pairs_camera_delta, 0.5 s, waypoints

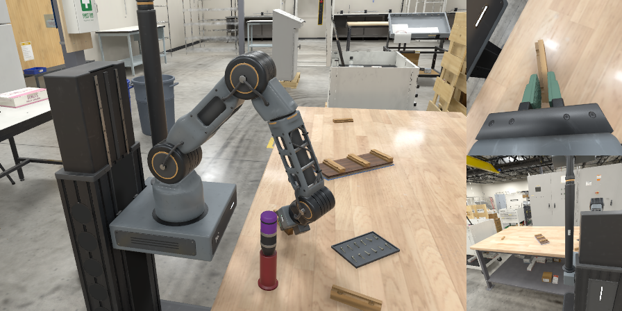R 152 190 1054, -24 41 88, 93 -16 33, 15. Base. Camera 616, -3 -92 -38

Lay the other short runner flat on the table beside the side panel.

position x=+6 y=-90 z=+17 rotation rx=-9.9 ry=-7.2 rz=-3.9 grip=-15 | base forward=+0 left=+0 turn_left=+0.0
